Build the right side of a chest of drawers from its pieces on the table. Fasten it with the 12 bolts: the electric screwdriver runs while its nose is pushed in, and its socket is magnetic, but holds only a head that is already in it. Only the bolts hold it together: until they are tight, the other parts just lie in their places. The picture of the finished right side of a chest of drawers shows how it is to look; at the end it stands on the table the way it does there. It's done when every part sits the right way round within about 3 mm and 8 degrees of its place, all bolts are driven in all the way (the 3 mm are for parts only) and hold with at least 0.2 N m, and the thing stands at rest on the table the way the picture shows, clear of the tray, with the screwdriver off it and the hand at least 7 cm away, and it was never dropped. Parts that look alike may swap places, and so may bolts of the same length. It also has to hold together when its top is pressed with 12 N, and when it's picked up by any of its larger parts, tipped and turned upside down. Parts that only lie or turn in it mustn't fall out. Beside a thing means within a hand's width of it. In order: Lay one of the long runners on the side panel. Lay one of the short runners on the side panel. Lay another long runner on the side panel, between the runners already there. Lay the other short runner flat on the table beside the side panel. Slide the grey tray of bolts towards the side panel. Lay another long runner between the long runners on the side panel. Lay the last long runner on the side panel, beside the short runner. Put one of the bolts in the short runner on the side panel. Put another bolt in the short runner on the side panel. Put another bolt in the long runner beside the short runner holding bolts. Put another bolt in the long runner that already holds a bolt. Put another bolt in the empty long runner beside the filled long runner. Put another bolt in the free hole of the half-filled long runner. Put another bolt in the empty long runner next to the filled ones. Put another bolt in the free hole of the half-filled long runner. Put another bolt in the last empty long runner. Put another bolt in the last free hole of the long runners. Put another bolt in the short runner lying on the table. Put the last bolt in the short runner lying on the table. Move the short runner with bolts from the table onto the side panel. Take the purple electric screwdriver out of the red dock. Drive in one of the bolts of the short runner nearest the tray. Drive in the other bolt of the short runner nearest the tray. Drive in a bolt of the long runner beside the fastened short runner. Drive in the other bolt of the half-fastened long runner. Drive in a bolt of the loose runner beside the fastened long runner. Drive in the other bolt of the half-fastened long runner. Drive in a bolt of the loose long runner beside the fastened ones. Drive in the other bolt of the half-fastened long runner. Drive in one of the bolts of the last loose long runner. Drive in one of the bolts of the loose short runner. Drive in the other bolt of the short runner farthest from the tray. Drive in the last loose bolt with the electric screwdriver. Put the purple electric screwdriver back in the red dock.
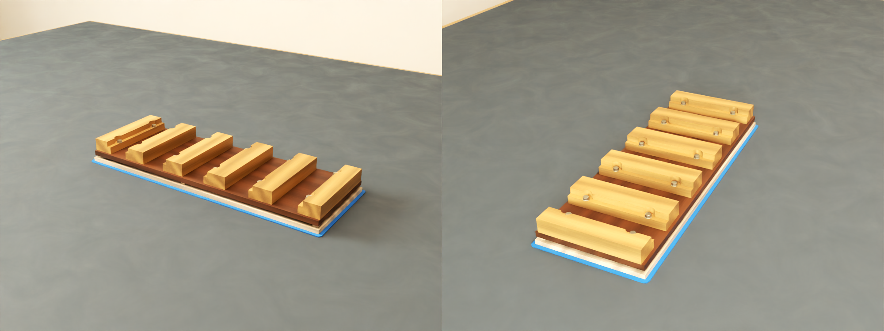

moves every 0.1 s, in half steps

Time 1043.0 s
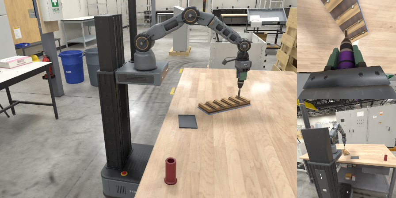C522 R637608585506600501498500600036e561518602

hold
hold
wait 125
R498496499
R489492496500502500500
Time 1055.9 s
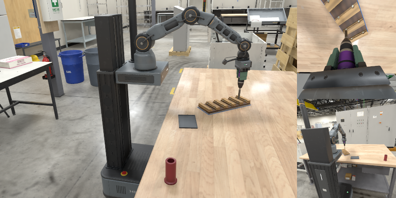C522 R637608585506600501498500600036e561518603

R477486493500506500500
R458478487500512500500
R443468482499516502500
R425458479501520502500
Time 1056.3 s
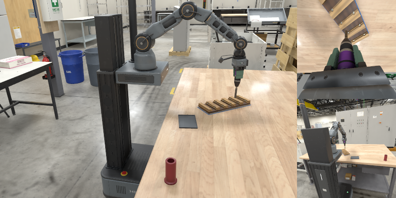C522 R631605583506600500504500600036e556510602

R415450478501524502500
R409448476501524502500
R408448474501524504500
R409450470501526504500
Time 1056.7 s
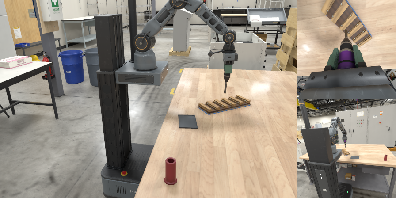C522 R611594578504600500522499598036e543496601

R409450468501526504500
R411452470501524502500
R410452472501524502500
R410450474501526504500
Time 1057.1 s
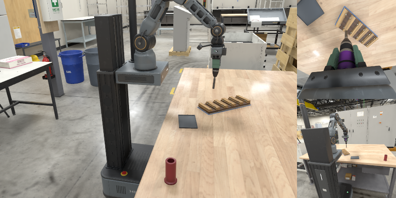C522 R592584572503600500539499592036e528486602

R411450475501526504500
R420456475499522504500
R432464477499518502500
R450474485501514502500
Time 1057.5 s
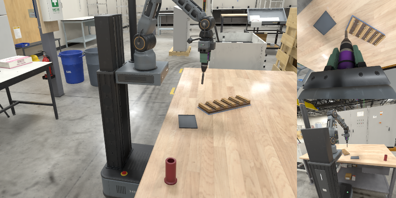C522 R575576567501600500553500585036e515480606

R467482490501510502500
R485490495
R494494498
hold
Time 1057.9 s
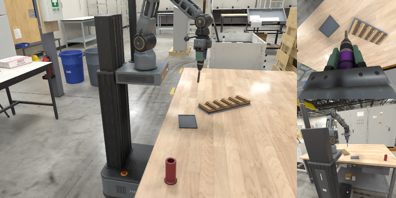C522 R571573566500600500557500582036e511479607

R500498500
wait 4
B499500497
R497498495500502500500 B496500491
R491498487500504500500 B492500483
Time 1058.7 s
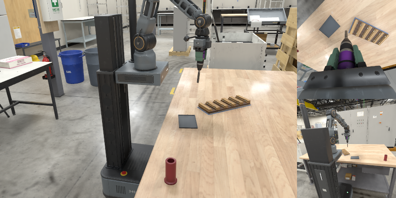C522 R570573565500600500558500581036e511479607

R485496481500506500500 B488500475
R484496478500506500500 B484500468
R486498479500506500500 B481501461
R483498480500506500500 B477501454
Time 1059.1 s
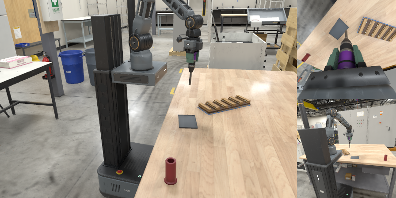C522 R555573555500600500569500573036e503479604

R483498480498508499500 B474501448
R482496484498508499500 B471501443
R483498486500506500500 B469502436
R481498486500506500500 B467502430
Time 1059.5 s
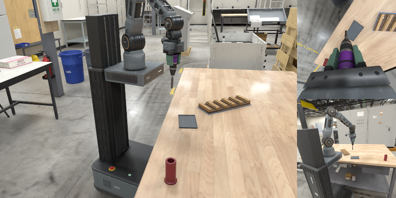C522 R531573545500600500581500559036e487479604

R481498486500506500500 B465502426
R485498489500504500500 B462503423
R486498491500504500500 B461503418
R485498493500504500500 B460503416
